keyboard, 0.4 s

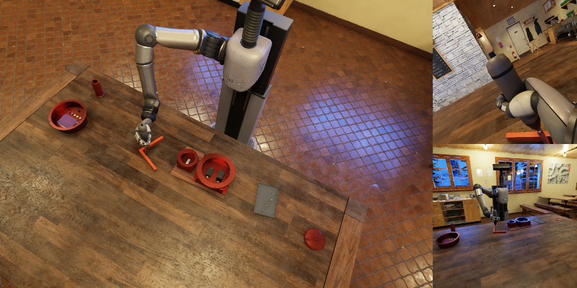R -189 1019 605, 49 20 -85, -86 -1 -50, 0, tips 13 38 102, 18 46 104, 4 40 103, -10 44 102. Base. Camera 1168, 9 85 52, 100 -10 0

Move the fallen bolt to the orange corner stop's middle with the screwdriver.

> d8 r1 s4 ring 0 -1 -1
